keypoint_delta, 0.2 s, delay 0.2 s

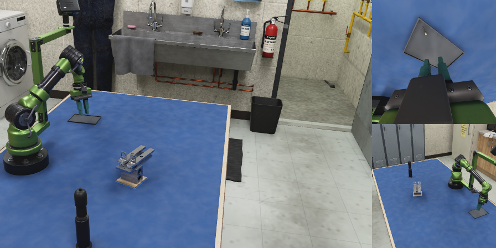R -475 784 1751, 11 99 -9, 78 -3 63, 22. Camera 832, 3 42 91, 100 -6 0

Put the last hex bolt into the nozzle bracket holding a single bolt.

R451515524523502517511494529
